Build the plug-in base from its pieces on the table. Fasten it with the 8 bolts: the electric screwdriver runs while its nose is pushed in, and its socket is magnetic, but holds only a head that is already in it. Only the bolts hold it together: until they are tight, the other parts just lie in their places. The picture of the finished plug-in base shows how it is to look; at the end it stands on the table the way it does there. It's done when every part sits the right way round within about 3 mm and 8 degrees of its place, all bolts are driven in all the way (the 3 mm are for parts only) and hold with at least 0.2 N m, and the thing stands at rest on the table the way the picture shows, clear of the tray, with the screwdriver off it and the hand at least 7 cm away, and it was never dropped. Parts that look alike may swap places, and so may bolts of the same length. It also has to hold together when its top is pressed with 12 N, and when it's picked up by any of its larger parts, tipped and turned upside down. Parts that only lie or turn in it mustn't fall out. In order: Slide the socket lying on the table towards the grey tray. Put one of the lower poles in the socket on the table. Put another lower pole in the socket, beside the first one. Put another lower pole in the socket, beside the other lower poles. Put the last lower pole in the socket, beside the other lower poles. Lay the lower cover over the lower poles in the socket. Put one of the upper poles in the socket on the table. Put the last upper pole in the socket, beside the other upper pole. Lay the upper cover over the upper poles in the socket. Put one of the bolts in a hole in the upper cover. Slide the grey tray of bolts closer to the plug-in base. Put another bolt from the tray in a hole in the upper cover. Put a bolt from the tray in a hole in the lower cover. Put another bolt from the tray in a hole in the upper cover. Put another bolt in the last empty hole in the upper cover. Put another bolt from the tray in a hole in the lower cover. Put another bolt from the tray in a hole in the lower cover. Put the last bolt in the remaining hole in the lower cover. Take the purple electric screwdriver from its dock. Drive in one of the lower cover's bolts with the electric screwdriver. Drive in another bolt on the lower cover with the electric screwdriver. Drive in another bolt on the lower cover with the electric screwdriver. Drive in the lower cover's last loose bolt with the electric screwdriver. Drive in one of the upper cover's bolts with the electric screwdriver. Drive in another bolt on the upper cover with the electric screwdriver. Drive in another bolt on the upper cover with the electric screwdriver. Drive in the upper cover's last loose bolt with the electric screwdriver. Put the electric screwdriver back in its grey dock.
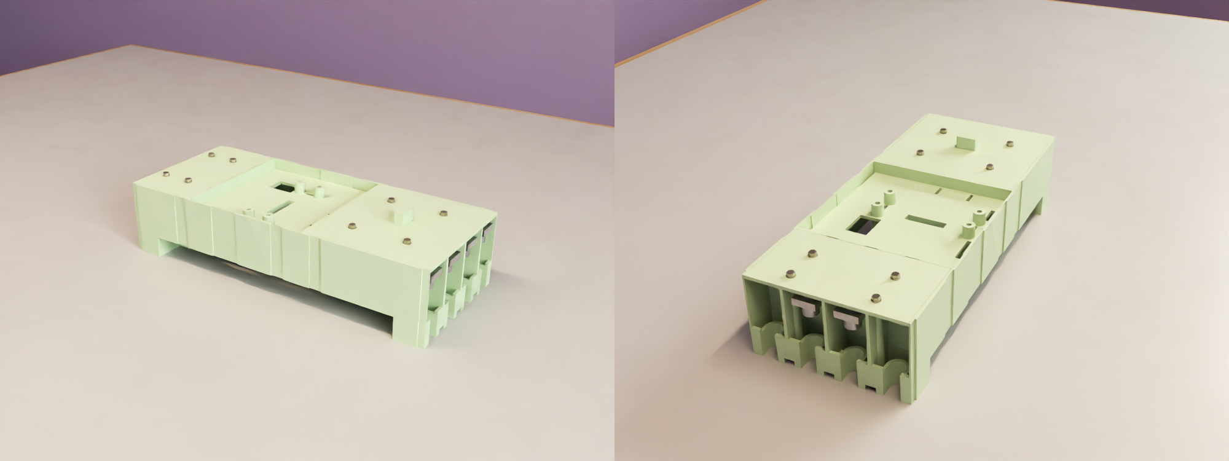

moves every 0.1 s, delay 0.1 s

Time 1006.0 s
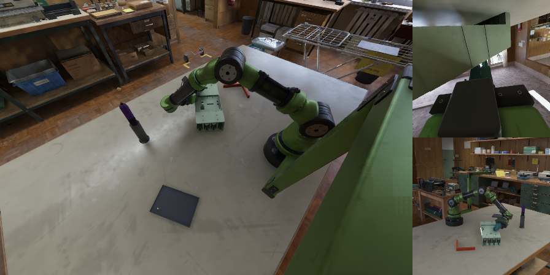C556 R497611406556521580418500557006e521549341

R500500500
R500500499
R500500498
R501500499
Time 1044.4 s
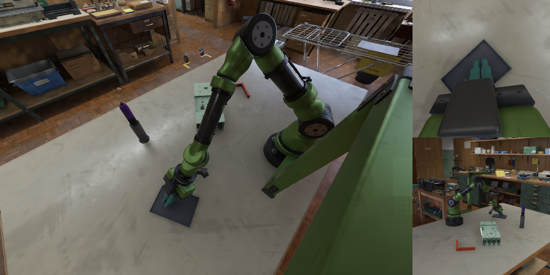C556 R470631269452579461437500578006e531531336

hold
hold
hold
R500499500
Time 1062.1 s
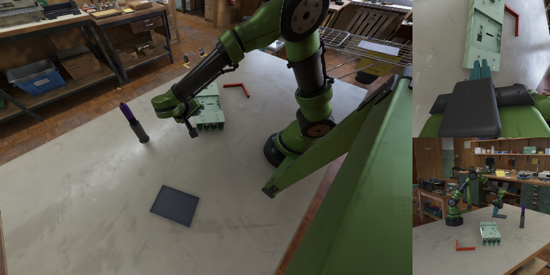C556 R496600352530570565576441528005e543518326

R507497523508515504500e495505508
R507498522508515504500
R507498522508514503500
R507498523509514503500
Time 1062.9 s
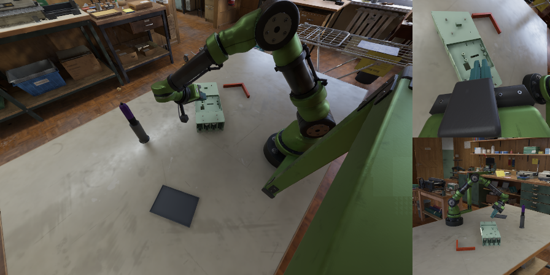C556 R502599372553558562583449476005e537524331

R506501522510514502500
R507501522511514502500
R508501522512513501500
R508502522512513501500
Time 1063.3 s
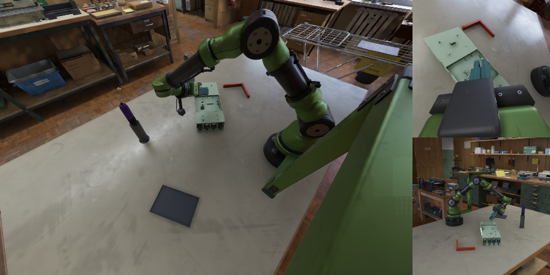C556 R505599382565550558576457451005e532529334

R507502522512512501500
R507502522512512500500
R507502521513512500500
R507503521513511500500
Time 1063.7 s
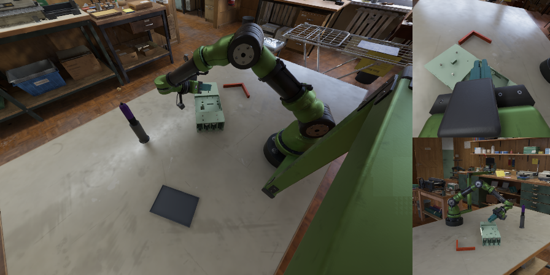C556 R508600392575540552565469431005e527537337

R507503521514510499500
R507504520514510499500
R508505519514509499500
R508507517512508498500
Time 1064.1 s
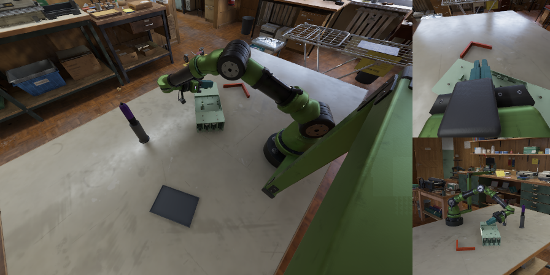C556 R511601401584529546552485416005e522546340

R505512513509506499500
R503515508506503499500
R502516504503501500500
R501514501e500508507
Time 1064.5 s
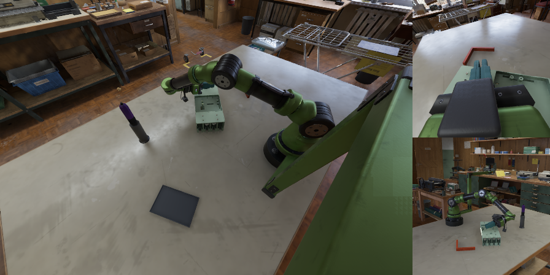C556 R514606406588521542543497410005e519556344

R500509500
R499504500
R500502500
hold
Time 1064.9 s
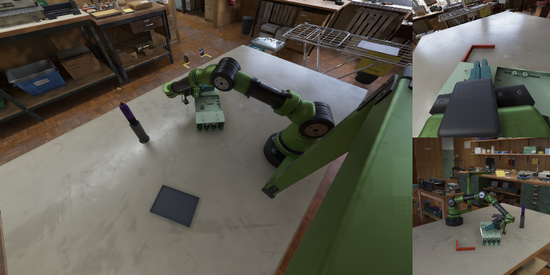C556 R514610407588521542543498410005e519558346

R500500500
hold
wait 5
R500500500500501500500
hold
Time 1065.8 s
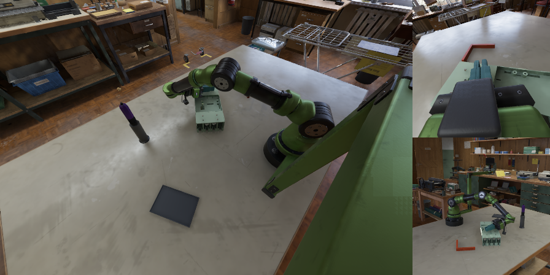C556 R514610407588521542543498410005e519558346

hold
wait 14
R500501500
R499502500
R500503501
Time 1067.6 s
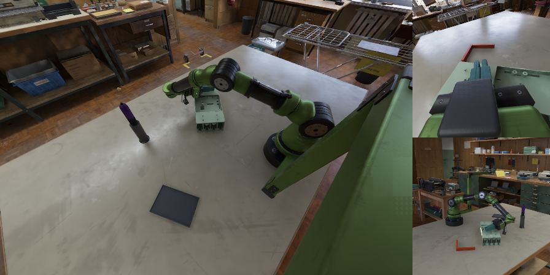C556 R514611407589521541543498410005e519559346

R501503501
R500504500
R500503500
R500503500
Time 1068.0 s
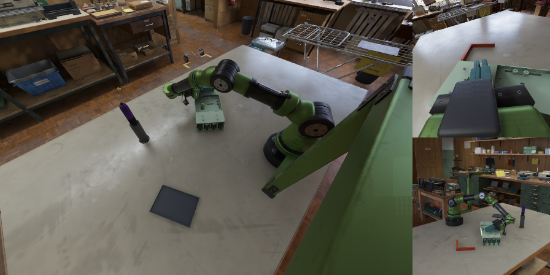C556 R514612407589521541543497410005e519560346

R500503500
hold
R500500500
hold
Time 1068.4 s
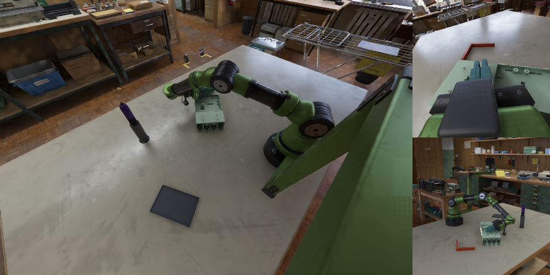C556 R514612407589521541543498410005e519561346

hold
hold
hold
hold
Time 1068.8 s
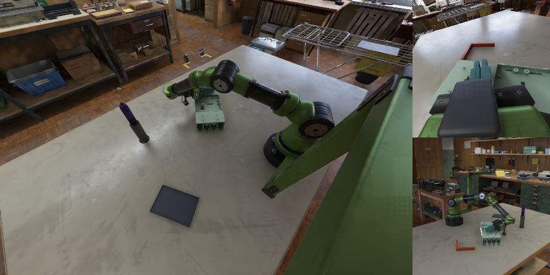C556 R514612407589521541543498410005e519560346

hold
hold
hold
hold
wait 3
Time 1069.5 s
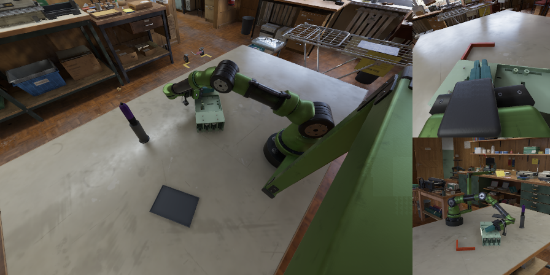C556 R514612407589521541543498410005e519560346

hold
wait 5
R500500500500500500514
R500500500500500500508
hold
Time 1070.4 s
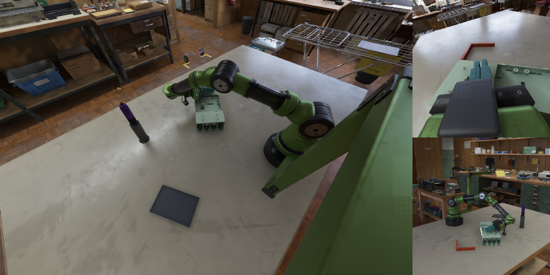C556 R514612407589521541543498410005e519560346

hold
hold
hold
hold
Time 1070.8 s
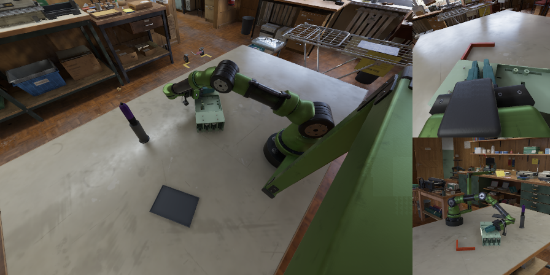C556 R514612407589521541543498410013e519560346

R498498499
R496494499
R495489498
R495487497
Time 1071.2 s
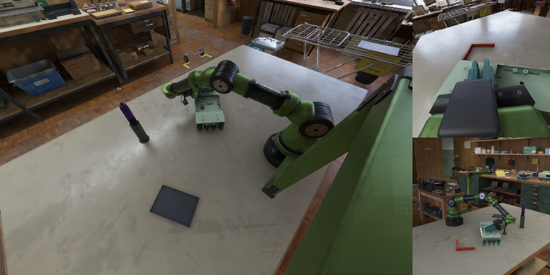C556 R513611406589521541543498410013e519560346

R496488498
R497492499
R499496500
hold
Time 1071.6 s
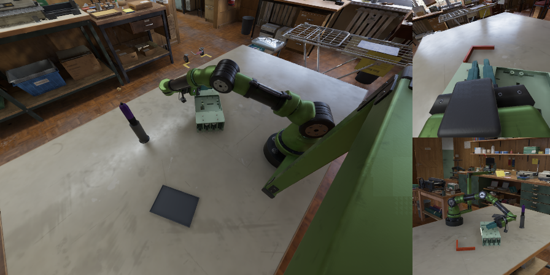C556 R511606406589522541543498410013e518559344

hold
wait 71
R500499500500499500506
R499497498499499500500
R498493496497498500530
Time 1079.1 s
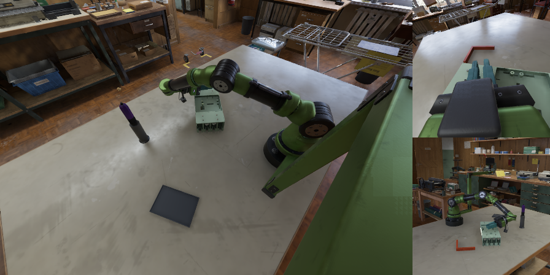C556 R511606406588521542543498410013e519558344

R497486492496496501500
R495481489495494501530
R494478486493492501500
R493475484492491502500
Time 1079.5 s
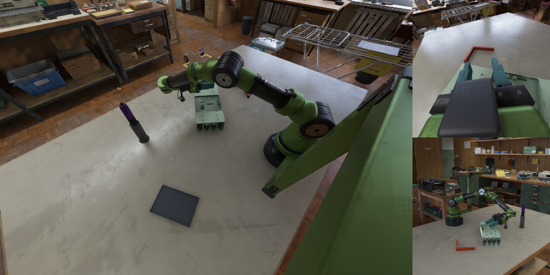C556 R510600403586525546549493413055e520551341

R491472481491489502500
R490470479490488501500
R490470478489487500500
R490471477490486500500
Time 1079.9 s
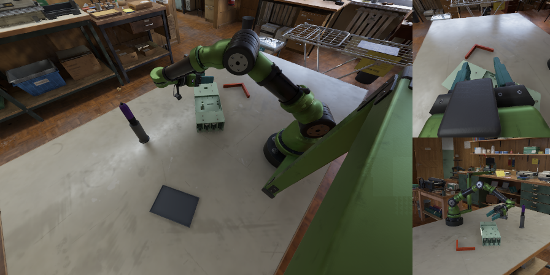C556 R506588394576533555562483424056e526536334

R489473477491485499500
R488475477491485499500
R487477479491485499500
R487479481491485499500
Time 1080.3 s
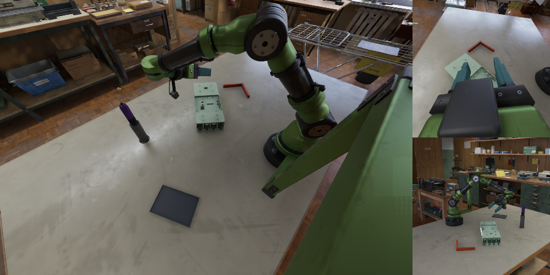C556 R501576384563542565577472443056e535525326

R487481481491485499500
R486483481491486499500
R485484482491486499500
R484485483492485499500
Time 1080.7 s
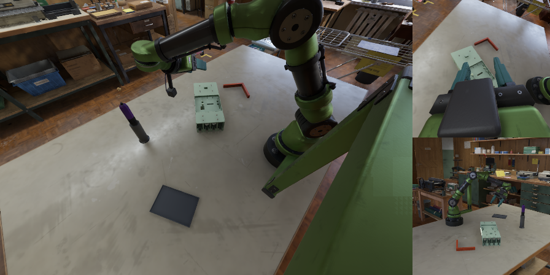C556 R495568376548551572587465467056e542518322

R482488483492485499500
R480490484491485500500e507495502
R479492484491485500500
R478494485491485500500
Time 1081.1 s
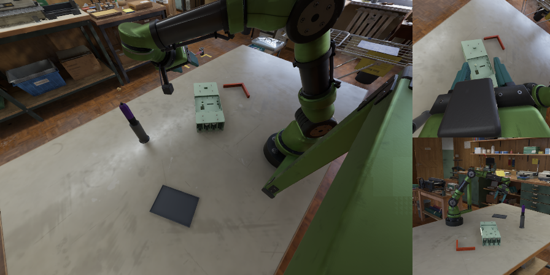C556 R487562368532560574592461492056e546516321

R476497483491485501500
R475499483491485502500
R474501484491485502500
R473502484491485502500
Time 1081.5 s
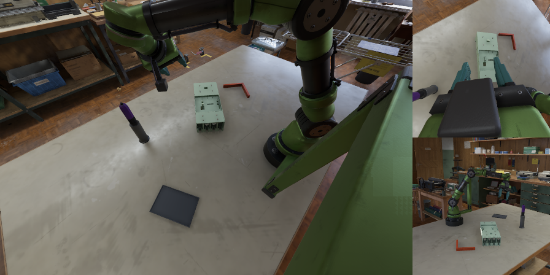C556 R477561361514570570591463519056e547515322

R472503483491486503500
R472504482491486503500
R472506482491485504500
R471507482491485505500
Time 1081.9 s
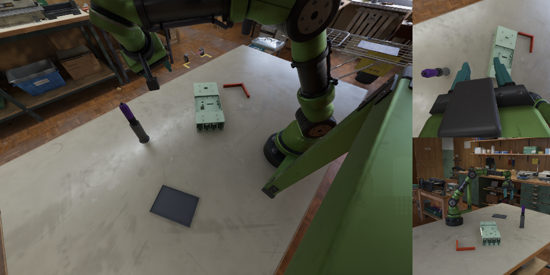C556 R465562353497579561585470543056e544517323

R469509481491485505500
R468511480492485505500
R468512479492485506500
R468514479492485507500
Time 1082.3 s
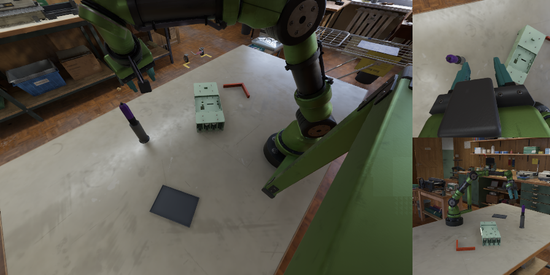C556 R452566345479586547575483564056e541519324

R470517480493486507500
R473519483494488506500
R479521490496492505500
R485521497498496503500
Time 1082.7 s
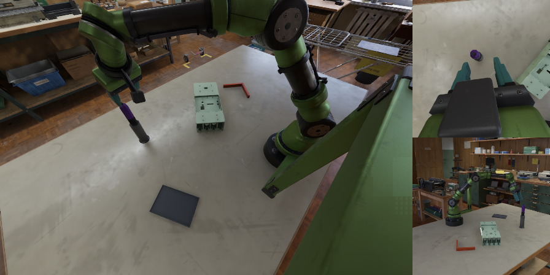C556 R438573336463587532560497580056e537523327

R491516500499498501500
R495509502
R498504502
hold
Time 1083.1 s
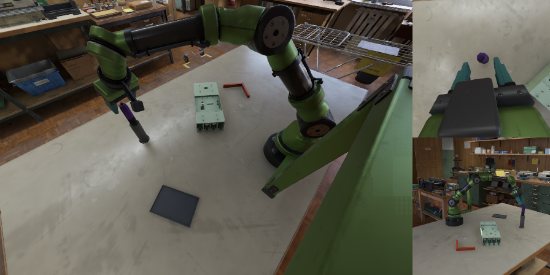C556 R434580336459587529557500582056e534526328

hold
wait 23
R500501500
R499504501
R498508502
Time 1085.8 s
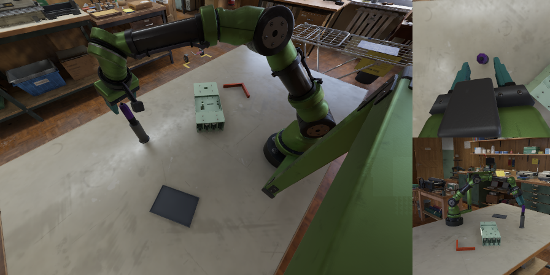C556 R434580336459587529557500582056e534526328

R497514503
R495518504
R495519506e494508507
R495519506
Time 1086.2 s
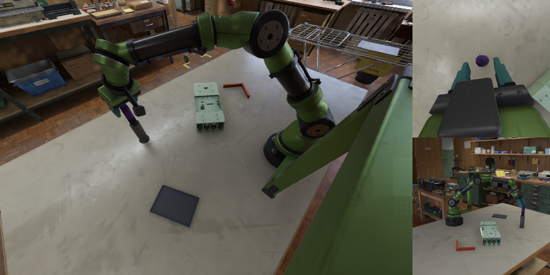C556 R432586337459587529557500582056e533528329

R494516504
R494514503
R495512503
R495511504
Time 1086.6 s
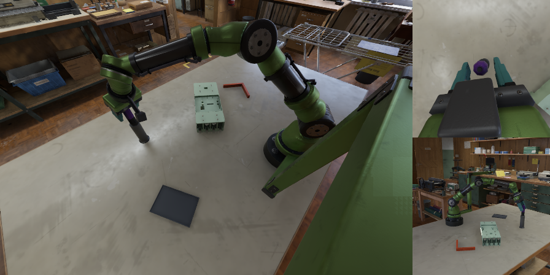C556 R430593339459587529557500582056e530531331

R496506503
R498504501
hold
hold
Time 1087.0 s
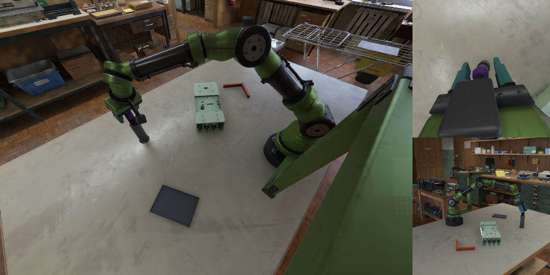C556 R428596340459587529557500582056e528534332

R500500500500500500460
R500500501500500500460
R500500501500500500460
hold
R500500499500500500460
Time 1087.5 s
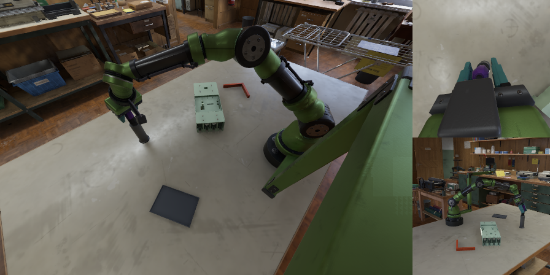C556 R428597341459587529557500582038e528534332

R500500499500500500467
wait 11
R500500500
hold
hold
hold
hold
hold
hold
hold
hold
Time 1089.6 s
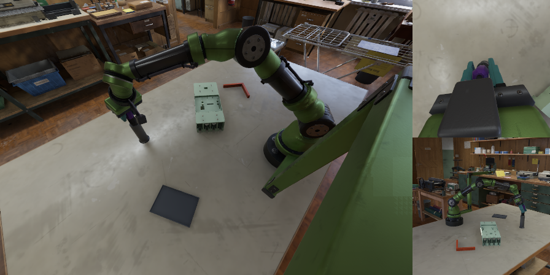C556 R428596341459587529557500582033e528534332

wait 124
R500499500
R500494500
R500488500
R500478500
R500469500
R500463499
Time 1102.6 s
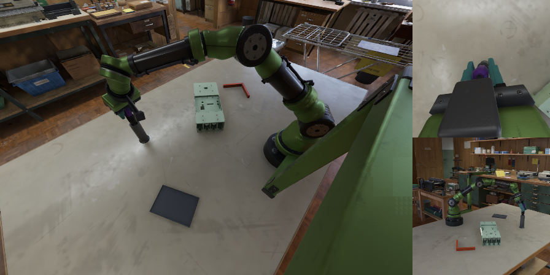C556 R428592341459587529557500582033e529533331

R501461499
R501458501500501500500
R504460506500502500500
R514471514499506500500
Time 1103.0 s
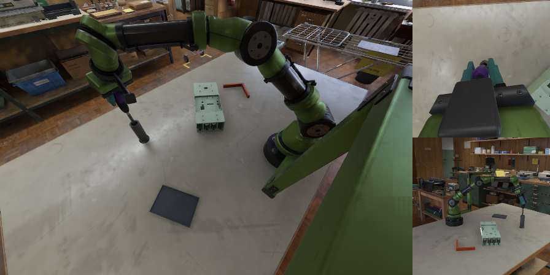C556 R429575341459587529558500582033e529531329

R524482523499510500500
R532491530498513499500
R536496533498515499500
R537499533498515499500
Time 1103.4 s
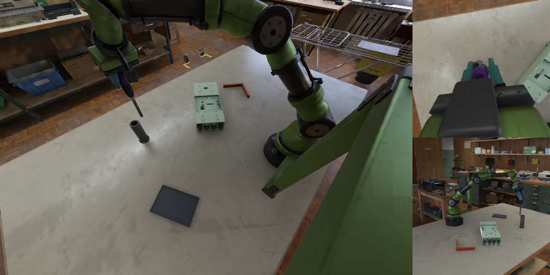C556 R438566350464588532568501573033e536524331

R538500533498515498500e524484511
R540500534498516498500
R540500533499517499500
R539499534500517499500
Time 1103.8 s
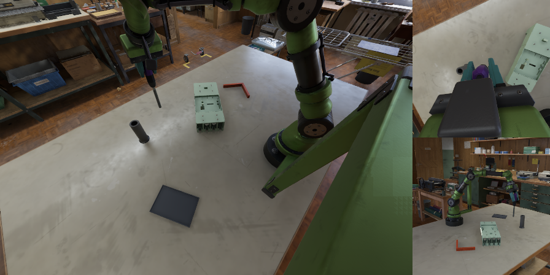C556 R455566365473589537583502555033e548516335

R538499535500517499500
R537500536500517499500
R536501536501516499500
R535500536502516499500
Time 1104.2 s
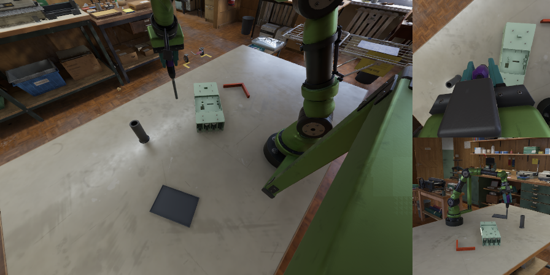C556 R472566380484589542595501532033e556512336

R533499536502516500500
R532499537502516500500
R531500536503515499500
R527503531503513499500
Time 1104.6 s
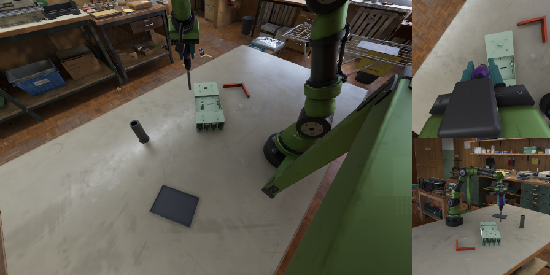C556 R486566396496588547600501508033e560510338

R522507525502511500500
R515511516501507500500
R507515508501503500500
R502513503
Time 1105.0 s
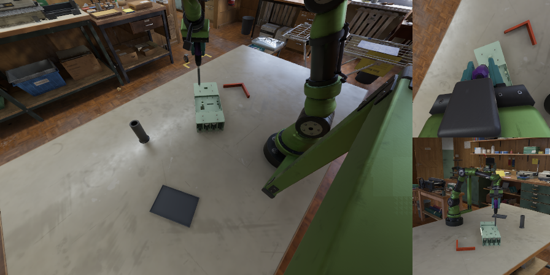C556 R496569407504587549600500492033e561511340

R501509500
R500504499
hold
hold
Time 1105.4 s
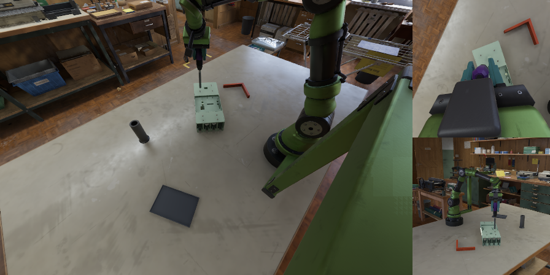C556 R497574408504586550600500491033e561511340

hold
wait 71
R499501500
R499503500
R499504499
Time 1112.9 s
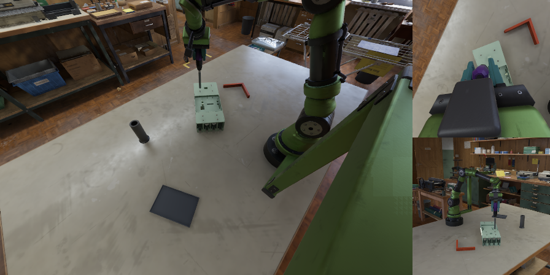C556 R497574408504586550600500491033e560511340

R499505499
R499506500
R500506500
R500505500
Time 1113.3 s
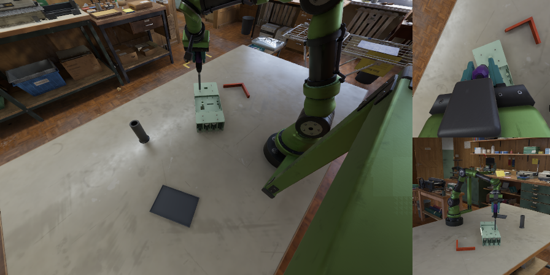C556 R496577408504586550600500491033e560511341

R500504500
R500504500
R500504500
R500503500
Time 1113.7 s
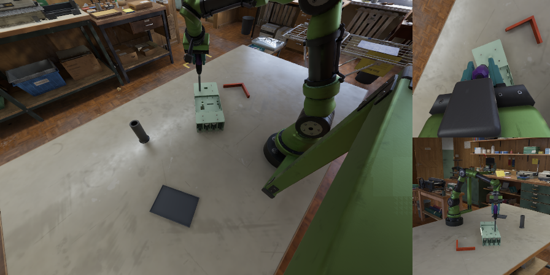C556 R496579408504586550600500491033e559512341

R499503500
R500504500
R500506500
R500506500500500500500
